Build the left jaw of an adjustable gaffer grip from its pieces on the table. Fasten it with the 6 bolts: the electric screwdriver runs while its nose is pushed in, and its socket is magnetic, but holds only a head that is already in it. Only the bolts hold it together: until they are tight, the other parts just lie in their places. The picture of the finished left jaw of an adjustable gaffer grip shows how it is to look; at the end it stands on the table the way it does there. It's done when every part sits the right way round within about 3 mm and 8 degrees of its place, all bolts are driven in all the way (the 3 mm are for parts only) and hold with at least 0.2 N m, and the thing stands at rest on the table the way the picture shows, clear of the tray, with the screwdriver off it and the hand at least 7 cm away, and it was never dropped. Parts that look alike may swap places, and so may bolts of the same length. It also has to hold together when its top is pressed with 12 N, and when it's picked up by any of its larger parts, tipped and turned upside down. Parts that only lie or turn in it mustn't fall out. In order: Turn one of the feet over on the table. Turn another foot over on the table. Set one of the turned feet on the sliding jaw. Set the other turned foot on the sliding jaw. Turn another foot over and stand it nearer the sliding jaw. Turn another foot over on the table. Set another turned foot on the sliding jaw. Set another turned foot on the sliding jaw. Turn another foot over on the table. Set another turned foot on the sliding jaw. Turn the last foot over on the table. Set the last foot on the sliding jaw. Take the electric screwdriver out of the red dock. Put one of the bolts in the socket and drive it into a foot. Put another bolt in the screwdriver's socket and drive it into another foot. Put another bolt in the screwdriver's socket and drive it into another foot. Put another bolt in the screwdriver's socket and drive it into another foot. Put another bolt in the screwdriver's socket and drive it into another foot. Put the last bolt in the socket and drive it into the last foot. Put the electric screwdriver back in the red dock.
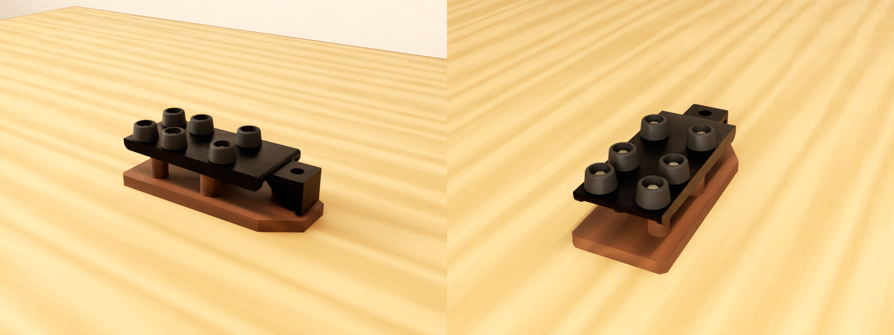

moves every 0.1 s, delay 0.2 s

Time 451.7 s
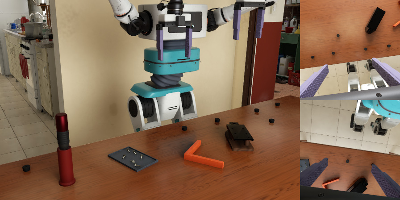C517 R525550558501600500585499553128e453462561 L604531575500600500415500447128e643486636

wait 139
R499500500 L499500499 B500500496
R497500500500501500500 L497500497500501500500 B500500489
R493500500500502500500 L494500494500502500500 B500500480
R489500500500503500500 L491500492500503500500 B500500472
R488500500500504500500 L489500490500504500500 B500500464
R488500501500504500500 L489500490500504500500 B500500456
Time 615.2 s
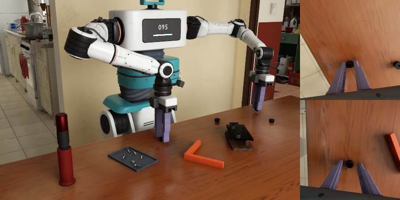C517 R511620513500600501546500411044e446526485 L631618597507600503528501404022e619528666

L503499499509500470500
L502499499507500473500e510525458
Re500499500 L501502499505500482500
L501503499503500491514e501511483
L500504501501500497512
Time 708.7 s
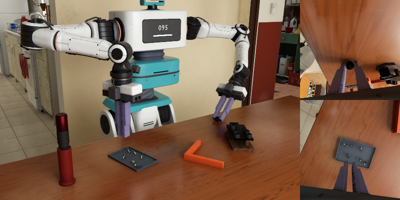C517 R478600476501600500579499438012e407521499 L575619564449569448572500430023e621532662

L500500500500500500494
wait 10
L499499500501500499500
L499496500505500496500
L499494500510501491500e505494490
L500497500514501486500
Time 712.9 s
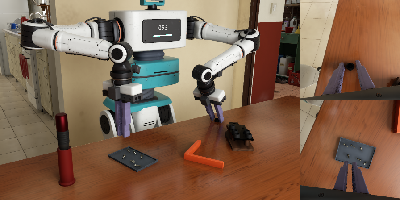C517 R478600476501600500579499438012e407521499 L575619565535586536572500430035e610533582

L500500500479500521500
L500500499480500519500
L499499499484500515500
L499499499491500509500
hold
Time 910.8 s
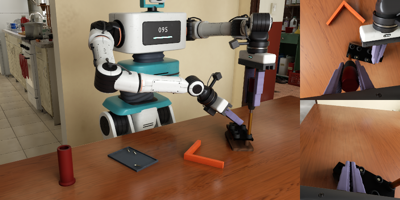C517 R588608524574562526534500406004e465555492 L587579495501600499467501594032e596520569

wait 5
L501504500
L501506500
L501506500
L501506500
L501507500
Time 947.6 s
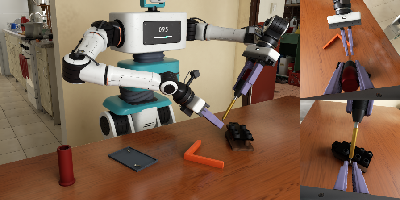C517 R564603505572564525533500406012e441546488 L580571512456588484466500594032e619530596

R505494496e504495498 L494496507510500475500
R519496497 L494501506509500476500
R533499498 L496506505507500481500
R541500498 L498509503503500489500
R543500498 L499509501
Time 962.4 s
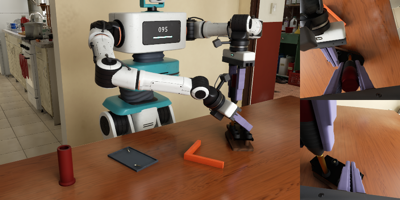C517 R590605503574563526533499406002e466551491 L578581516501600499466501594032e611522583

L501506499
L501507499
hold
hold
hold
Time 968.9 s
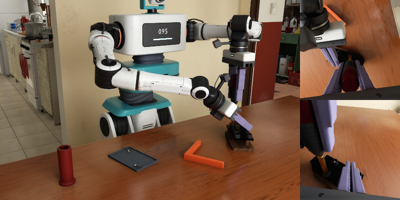C517 R590605503574563526533499406002e466552490 L578580516501600500466501594032e611524583

L508477492
L513483487
R498502500 L514489486
R496494500 L512493488
R489487497 L507496493
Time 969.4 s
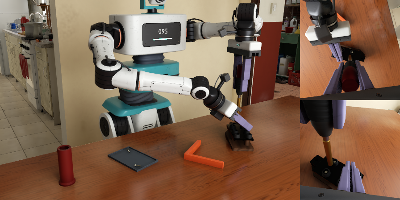C517 R590605503573563526533500406002e466551490 L583570512500600501466500594032e608519580

R481483493 L502497498
R469487489500499501500
R459491486500497501510
R452496486498491504500
R448501488497485508500
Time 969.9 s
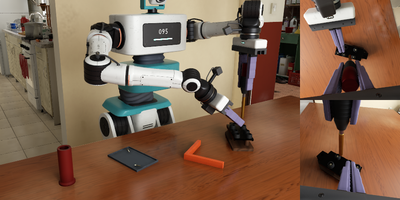C517 R576598498572565526535499406002e453547487 L585569510501600500466500594032e607518580

R447504492495478510500
R447506494493474511500
R446507494491472512500
R446507494489471512500
R446508494488471510500
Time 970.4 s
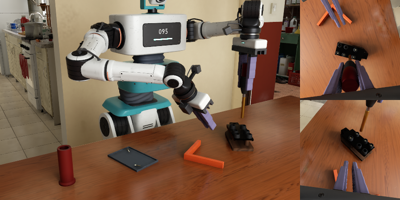C517 R548600494545579541569499427012e444543486 L584569510501600500466500594032e607518580

R446509494487472509500e491486499
R445509495486472508500
R445509495486471507500
R446509494486472505500
R446508493485472503500
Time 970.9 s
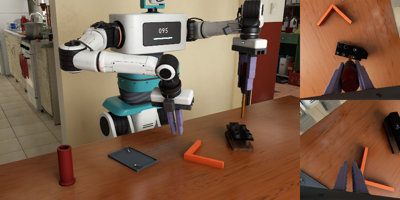C517 R518605491511594533596498473012e437536487 L584569510501600500466500594032e607518580

R446507494485472501500
R448507495485472500500
R452509495487475499500
R458512495489478498500
R473515496493486498500
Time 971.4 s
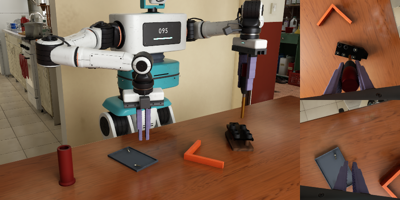C517 R489609488500600507597499524012e415533494 L584569510501600500466500594032e607518580

R489516498497494500500
R497511500
R500504500
hold
hold
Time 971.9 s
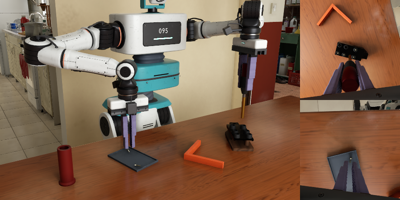C517 R482616487500600500593499537012e408534498 L585569510501600500466500594032e607518580

R500500500
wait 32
R500503500500498499500
R500507501500496499500
R500510501499496500500
R500509500
R500508500500499500500
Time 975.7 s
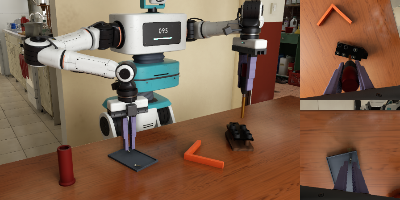C517 R482618487501600500591499541012e408535498 L584569510501600500466500594032e607518580

R500508500
R500506500
hold
R499502500500500500488
hold
hold
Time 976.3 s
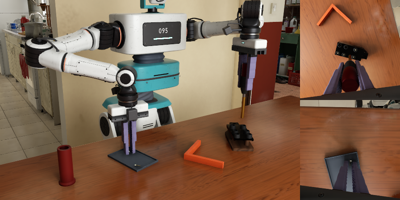C517 R482621487501600500591499542012e409536498 L584569510501600500466500594032e607518580

hold
hold
hold
hold
hold
hold
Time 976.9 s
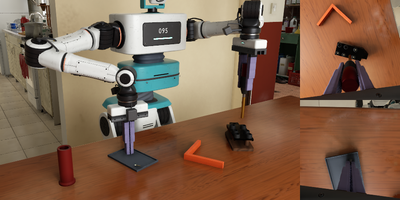C517 R482621487501600500591500542003e409536498 L584569510501600500466500594032e607518580

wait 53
R501500501
R501494501
R503485502501502500500
R511477502504509501500
R521474503508515503500e523494486
R531481505512522504500
R539489506514527503500
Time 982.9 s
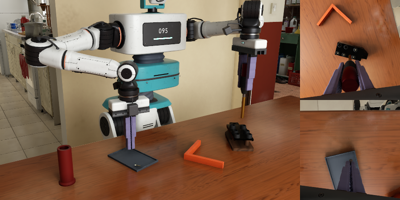C517 R485614488500600504594499533003e413534495 L584569510501600500466500594032e607518580

R542493508515529501500
R542493509516530499500 L500499500500500501500
R543493509516530496500 L499498501498500505500
R543493510515530495500e512505497 L498499502496500511500
R544493511514530494500 L496500502494500518500
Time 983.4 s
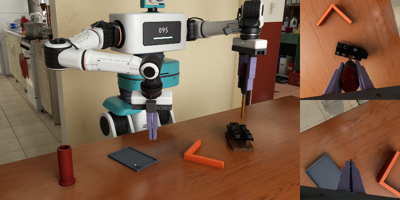C517 R507608491507595532598499481003e430537488 L584569510499600500466500594032e608518581

R544492510513530492500 L495500503492500522500
R544493510513530490500 L494501502491500523500
R545493511512530488500 L494503502492500522500
R546493511510530487500 L495504502494500517500
R546493510508529487500 L496503501496500511500
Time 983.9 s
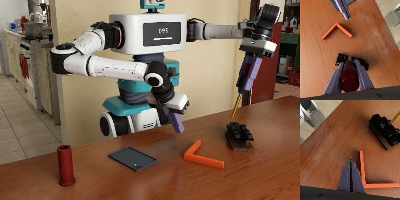C517 R531604497541581542572499431003e431542489 L582570511464592487466500594032e617530593

R542495510506523489500e501505500 L498501500498500505500
R537498510504516491500 L499500500499500502500
R534501510502510494500
R530503511501505497500
R523505509500503499500
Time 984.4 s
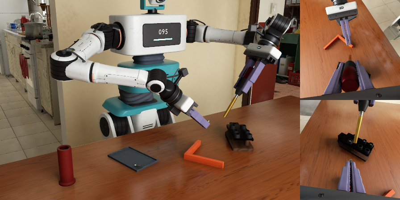C517 R554601502570565528537500407003e434546489 L581571512450585482466500594032e619535596

R516504506499501499500
R508502503
hold
hold
hold
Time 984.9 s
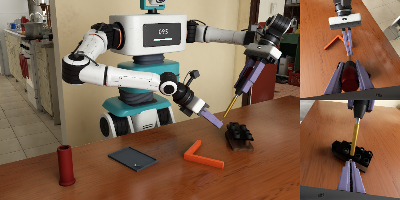C517 R564603505573564525533499406003e440547488 L581571512450585482466500594032e619535596

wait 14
L499502500
L498504500
L498506500
L498505500
R500499500 L498503500
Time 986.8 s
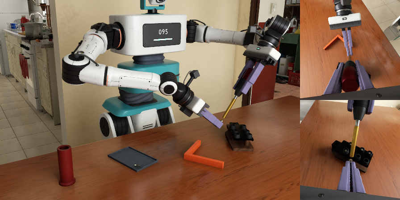C517 R564603505573564525534499406003e440547488 L580573512450585482466500594032e619535596

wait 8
L500500500
L499500500
L498500501
L498500500
L499499499
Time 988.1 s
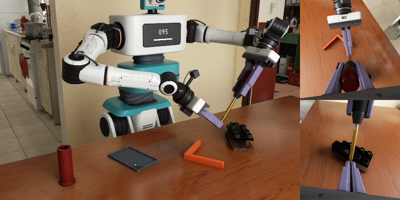C517 R564603505573564525534499406003e440547488 L579574511450585482466500594032e619536596

L500499498
L501500498
L502501499
L502501501
hold
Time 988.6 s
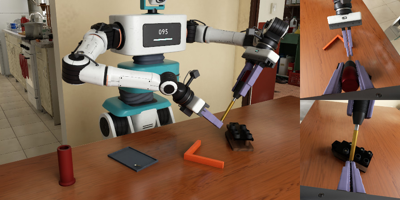C517 R564603505572564525534499406003e440547488 L579574511450585482466500594032e618536595

L499500502
L498500502
L498499501
L498499500
L498499499
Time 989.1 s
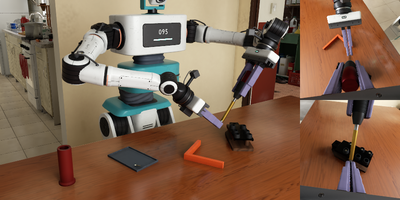C517 R564603505572564525534499406003e440547488 L579575512451585482466500594032e619536596

L499500498
L500501498
L501502499
L501502500
L500502501
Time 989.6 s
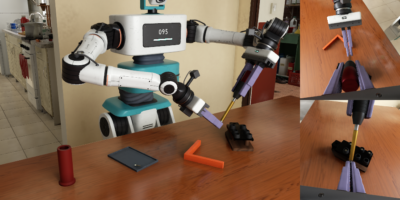C517 R564603505572564525533499406003e440547488 L579575511450585482466500594032e618536595

L499501502
L499501501
L498501499
hold
hold
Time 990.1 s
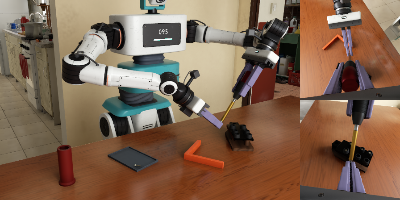C517 R564603505572565525534499406003e440547488 L579575511450585482466500594032e618537596

hold
L499501500
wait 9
L498502499
L497503499
L497504499
L496504499
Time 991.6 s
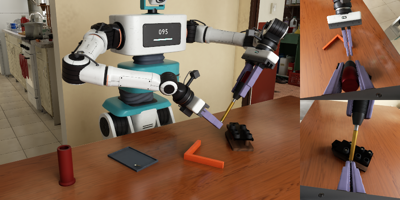C517 R563603505572565525533499406003e440547488 L579575511450585482466500594032e618537596

L496504499
L496504499
hold
hold
L500499500
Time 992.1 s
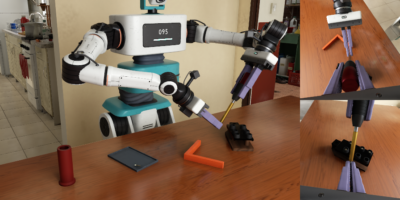C517 R563604505572565525533499406003e440547488 L578576511451585482466500594032e618537595

L501498501
L501498501
L500500500
hold
hold
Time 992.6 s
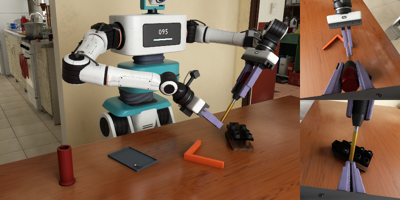C517 R564603505572565525533499406003e440547488 L579576511450585482466500594032e618537596

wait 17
R500499500500500499514
R500499500500500499509
hold
hold
hold
hold
R499502500 L500498500
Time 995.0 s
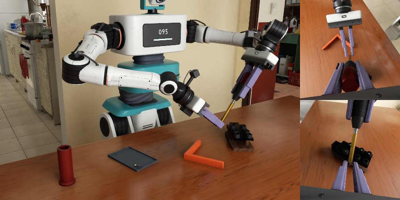C517 R564602505573564525533499406017e440547488 L578576511450585482466500594032e618537596

R500501500501500500505
R500501500
hold
hold
hold
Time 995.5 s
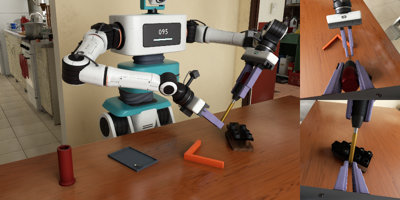C517 R564603505573564526534500406012e440547488 L578576511451585482466500594032e618537596

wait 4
L501498500
L504493502
L506488502501500498500
L505485498503500492500
R499499501500500500495 L501485493506500484500
R499496503500501500500 L496489488508500478500
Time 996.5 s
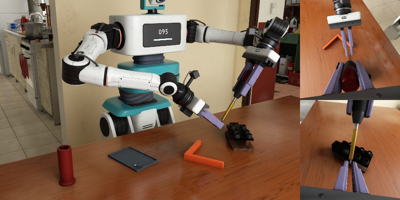C517 R564603505573564526534500406012e440547488 L580573511453587483466500594032e618533594

R502493508500503500500 L493494486509500474500
R515495517500506500500 L492500486508500475500
R528499526500508500500 L493504487507500479500
R535501531500509501500 L497508492504500488500
R536501530500510500500 L499509497501500495500
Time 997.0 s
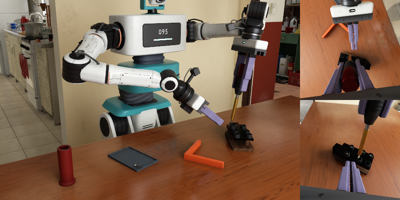C517 R568601511574564521528500404004e446547487 L577570505493600498466500594032e602519575

R530503524500509499500 L501506500
R521507517500506500500
R511512508500503500500
R504515502 L499499500
R500512500
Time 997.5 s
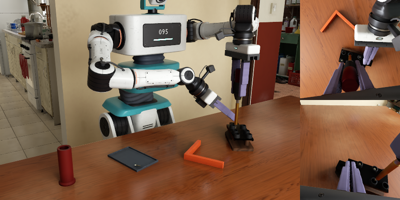C517 R584604524576564511514500401004e462556491 L577573503501600500466501594032e601519573

R499507500
R499504500
hold
hold
hold
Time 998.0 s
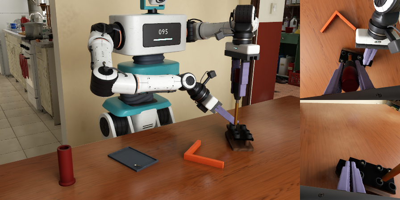C517 R584608524576564511514500401004e462558492 L577573503501600500466501594032e601519573

hold
hold
R500503500
R500505500
R499506500
R499506499500501501500
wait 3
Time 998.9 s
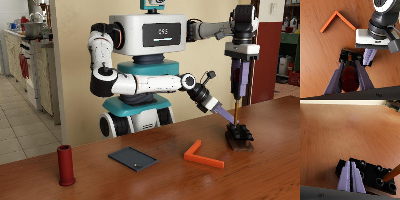C517 R584608524577563510513500401004e462559492 L576573503501600500466501594032e601519573

R498507500
hold
Re498511505
hold
R499508499
hold
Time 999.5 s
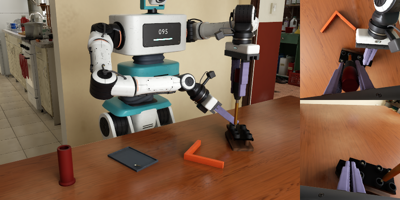C517 R584608524577563510513500401004e461562493 L576573503501600500466501594032e601519573

R498508500
hold
hold
R498509500
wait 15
L501501500
L503504500
L503505500
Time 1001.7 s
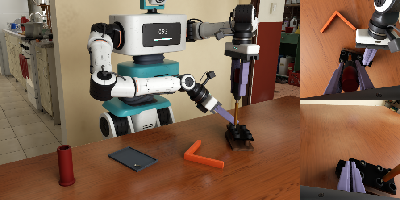C517 R584608524578562510513500401004e461562493 L576573503501600500466501594032e601519573

L501505500
R498509499 L500504500
L501504499
L501503499
hold
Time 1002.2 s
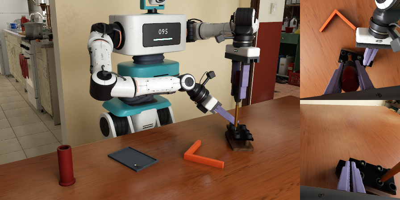C517 R584608524578562510513500401004e461562493 L577575504501600500466501594032e601521573

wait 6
L500500500
L500501500
L500502500
L500502500
L501502500
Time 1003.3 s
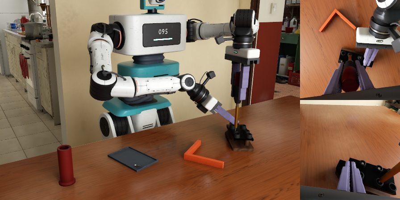C517 R584608524578562510513500401004e461562493 L577576503501600500466501594032e601521573

L501502500
L501502500
L500502500
hold
hold
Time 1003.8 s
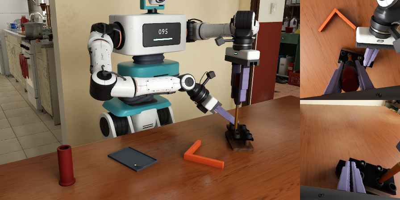C517 R584608524578562510513500401004e461562493 L577578504501600500466501594032e602522574

L500500499
L501501499
hold
L500502500
L500502500
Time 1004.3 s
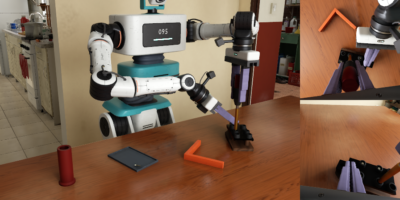C517 R584608524578562510513500401004e461562493 L577578504501600500466501594032e602522574

L501502499
L501502499
L500502500
L500503500
L501500499
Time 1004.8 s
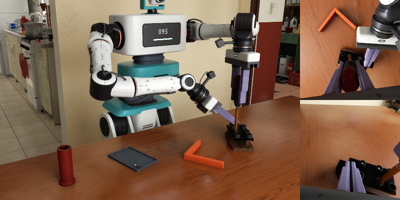C517 R584608524578562510513500401004e461562493 L577579503501600500466501594032e602523574

hold
hold
L500500500
hold
hold
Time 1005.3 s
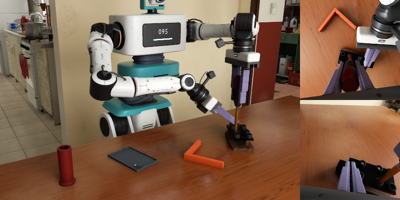C517 R584608524578562510513500401004e461562493 L577579503501600500466500594032e602522574

hold
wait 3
L501500501
L500501501
hold
L499501500
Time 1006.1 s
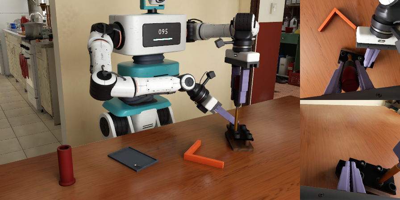C517 R584608524578562510513500401004e461562493 L577579504501600499466501594032e602523574

L500501499
R498510500 L500501498
L501501498
L501501499
L502501500
